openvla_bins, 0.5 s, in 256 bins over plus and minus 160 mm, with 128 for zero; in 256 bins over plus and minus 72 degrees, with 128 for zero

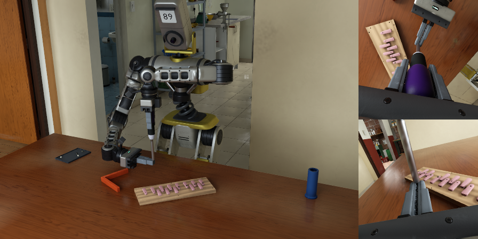R -118 180 1751, 93 16 -34, -37 32 -87, 2. L -116 20 1691, 3 94 33, 20 -33 92, 34. Base. Camera 829, -2 -94 -33

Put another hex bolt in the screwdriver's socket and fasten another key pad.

128 128 128 128 128 128 8 128 125 126 128 128 128 56 128 128 128
